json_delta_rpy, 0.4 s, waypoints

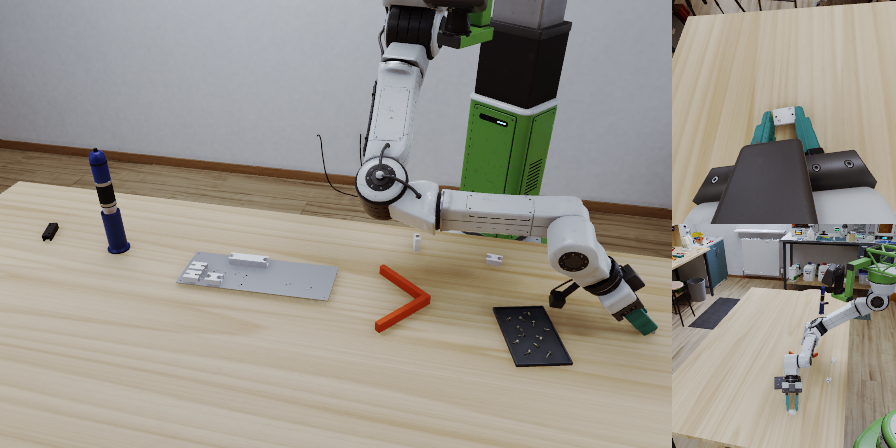R 340 594 22, -54 46 -71, 65 76 0, 31. Base. Camera 1273 840 721, -55 -64 -53, -76 65 0

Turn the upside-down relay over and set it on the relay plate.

{"arm": {"position": {"x": -1.5, "y": 1.3, "z": 14.0}, "rotation": {"roll": 0.6, "pitch": -6.4, "yaw": 1.0}, "grip": 0.21}, "base": {"forward": -0.2, "left": 0.2, "turn_left": 0.0}}
